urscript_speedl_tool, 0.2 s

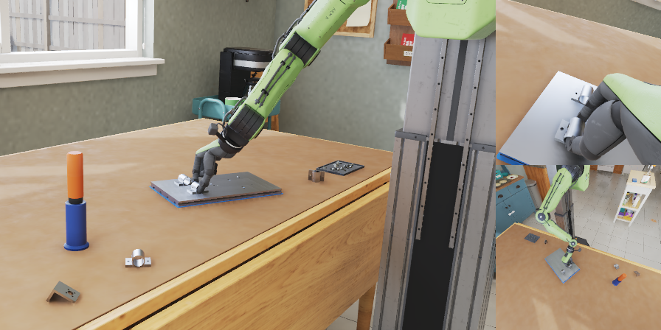R -102 436 1441, -25 96 -13, -50 -1 87, 6, tips 16 31 124, 16 59 126, 7 45 63, -10 43 56. Base. Camera 466, 1 25 97, 100 -5 0

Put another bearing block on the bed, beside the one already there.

speedl(in_tool([0.001, 0.003, 0.003, 0.03, 0.00, 0.01]), a=5)
rq_move(241)
set_thumb([-0.004, -0.072, 0.019])
set_index([-0.013, 0.073, 0.027])
set_middle([0.000, 0.000, 0.000])
set_ring([0.000, 0.000, 0.000])
set_base([0.000, 0.000, 0.00])
